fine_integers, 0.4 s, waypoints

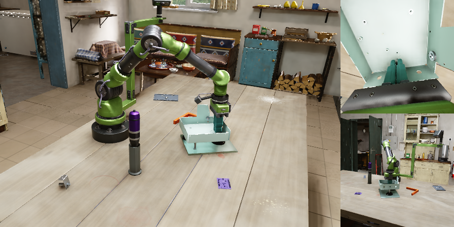R 444 139 834, 4 2 -100, -56 83 -1, 6. Camera 668 -895 1361, -36 84 -41, 91 41 4
44424,13851,83410,-9135,29572,105,618

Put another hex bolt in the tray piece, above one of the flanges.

44422,13861,83394,-9030,29286,304,0
